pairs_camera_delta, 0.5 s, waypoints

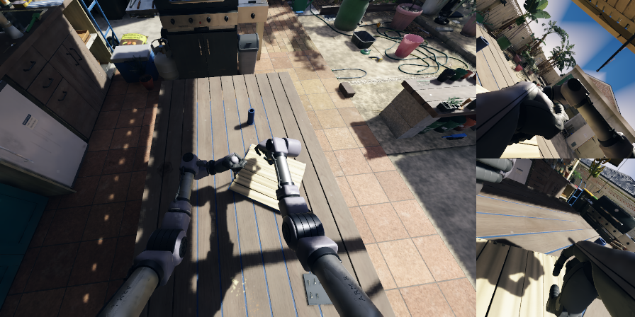R 127 -9 881, -1 50 87, -60 -69 40, 6, tips 16 32 109, 22 61 110, 5 44 74, -11 40 66, -27 37 59. L 36 42 687, 83 42 -37, -54 76 -36, 0, tips 36 -61 104, 21 -36 71, 5 -35 70, -10 -31 64, -26 -32 58. Base. Head 0 60. Camera 1578, 0 -50 -87

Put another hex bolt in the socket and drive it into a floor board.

R: position x=+0 y=+0 z=+0 grip=+1 thumb thumb_x=+0 thumb_y=+0 thumb_z=+0 index index_x=+0 index_y=+0 index_z=+0 middle middle_x=+0 middle_y=+0 middle_z=+0 ring ring_x=+0 ring_y=+0 ring_z=-1 little little_x=+0 little_y=+0 little_z=+0 | L: position x=-2 y=+1 z=+0 rotation rx=+0.3 ry=+0.1 rz=+0.1 thumb thumb_x=-1 thumb_y=-3 thumb_z=-1 index index_x=+0 index_y=-8 index_z=-15 middle middle_x=+1 middle_y=-9 middle_z=-12 ring ring_x=+0 ring_y=-13 ring_z=-9 little little_x=-1 little_y=-9 little_z=-10 | base forward=+0 left=+0 turn_left=+0.0
